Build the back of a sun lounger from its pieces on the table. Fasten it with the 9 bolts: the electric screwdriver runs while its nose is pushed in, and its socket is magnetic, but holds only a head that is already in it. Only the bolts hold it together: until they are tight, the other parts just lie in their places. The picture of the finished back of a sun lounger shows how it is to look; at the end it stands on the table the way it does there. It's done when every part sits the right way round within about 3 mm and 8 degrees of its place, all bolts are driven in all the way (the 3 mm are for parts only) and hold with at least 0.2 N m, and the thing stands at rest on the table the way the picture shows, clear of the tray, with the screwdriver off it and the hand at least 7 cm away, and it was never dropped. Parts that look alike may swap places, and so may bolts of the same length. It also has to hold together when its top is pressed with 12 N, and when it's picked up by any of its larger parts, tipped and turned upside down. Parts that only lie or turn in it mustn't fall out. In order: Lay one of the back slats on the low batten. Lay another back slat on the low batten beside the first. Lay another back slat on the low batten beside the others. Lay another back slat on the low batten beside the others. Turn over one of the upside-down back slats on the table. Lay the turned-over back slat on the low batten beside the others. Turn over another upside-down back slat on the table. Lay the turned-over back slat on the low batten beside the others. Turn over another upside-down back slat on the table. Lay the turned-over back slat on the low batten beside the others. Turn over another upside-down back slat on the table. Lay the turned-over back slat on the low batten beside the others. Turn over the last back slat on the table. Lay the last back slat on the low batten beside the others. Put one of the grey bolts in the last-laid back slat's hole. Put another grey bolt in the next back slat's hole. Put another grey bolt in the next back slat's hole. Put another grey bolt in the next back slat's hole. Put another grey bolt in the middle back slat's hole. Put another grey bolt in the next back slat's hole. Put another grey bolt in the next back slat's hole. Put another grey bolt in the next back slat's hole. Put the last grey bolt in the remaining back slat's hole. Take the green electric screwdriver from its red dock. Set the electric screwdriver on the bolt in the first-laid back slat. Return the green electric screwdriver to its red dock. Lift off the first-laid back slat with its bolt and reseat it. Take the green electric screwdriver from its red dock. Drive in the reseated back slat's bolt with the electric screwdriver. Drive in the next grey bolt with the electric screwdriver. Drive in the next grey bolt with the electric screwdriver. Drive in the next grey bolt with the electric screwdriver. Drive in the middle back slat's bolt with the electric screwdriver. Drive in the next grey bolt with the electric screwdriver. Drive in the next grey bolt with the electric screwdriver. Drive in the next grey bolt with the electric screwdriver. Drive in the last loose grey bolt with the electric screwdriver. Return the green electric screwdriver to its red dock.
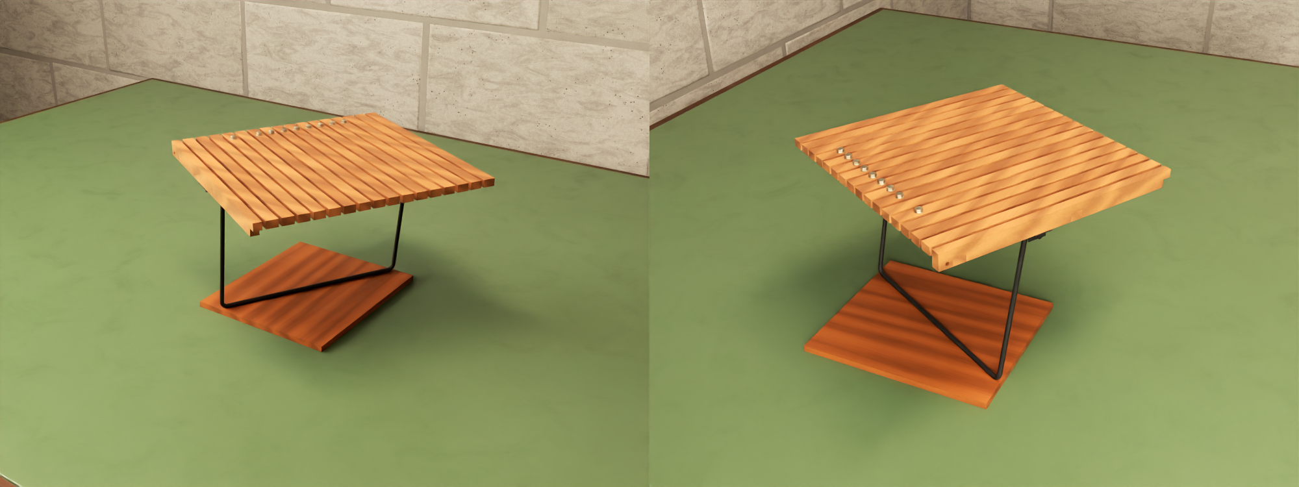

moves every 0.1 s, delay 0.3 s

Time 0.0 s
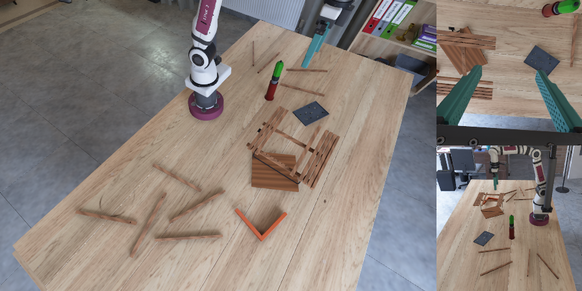C560 R569592379499600500558500582080

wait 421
R501498501500499500500
R504492505500497500500
R509492513500493501460
R515509525499486502500
R519525534499480502500
R519529539500479501500
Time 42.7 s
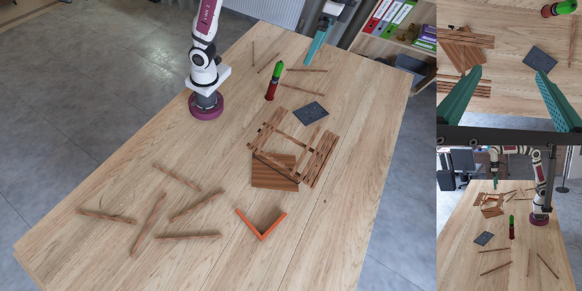C560 R571590381499600500555500584080

R517529541500479501500
R515528544501480501500
R513528546501480501500
R509527546501480500500
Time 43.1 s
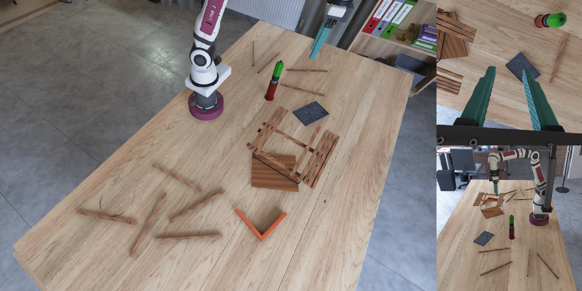C560 R578600396496600498529503596040

R506527546501481500500
R504528546501482500500
R502528546502482500500
R502529546502482499500
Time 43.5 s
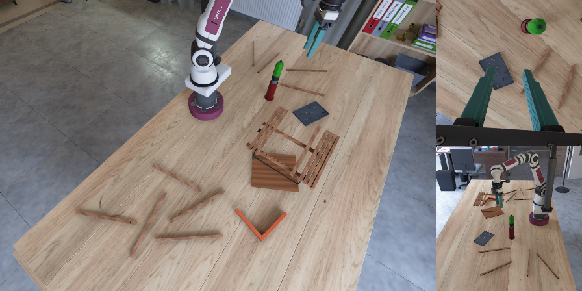C560 R583611413495600496503504600040

R501531547502483499500
R500531547502484500500
R499530547502484500500
R497529546502485499500
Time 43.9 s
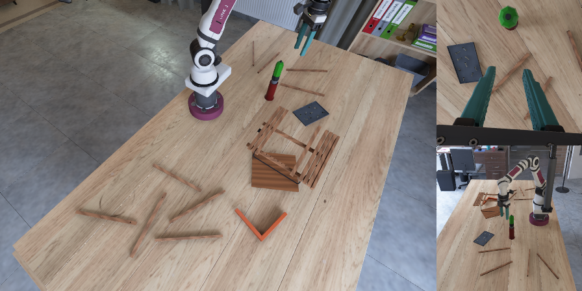C560 R584625435495600495472504596040

R496529546503486499500
R495530545503486499500
R494530544503486499500
R494529544503487499500
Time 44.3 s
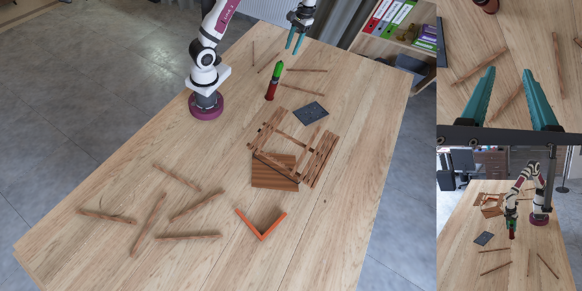C560 R583638456496600495450503587040

R493530543503488499500
R492532542503488499500
R492531539503489499500
R493525530502492498500
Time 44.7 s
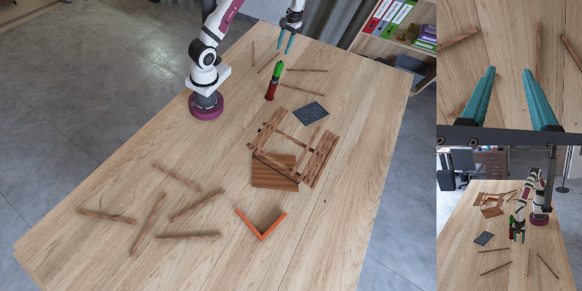C560 R581651475498600496434501575040

R494518520502495499500
R497509510
R499502503
hold
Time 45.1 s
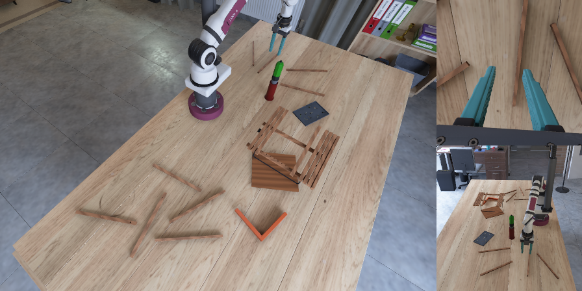C560 R577663489499600498424501565040

hold
R500500500
hold
hold
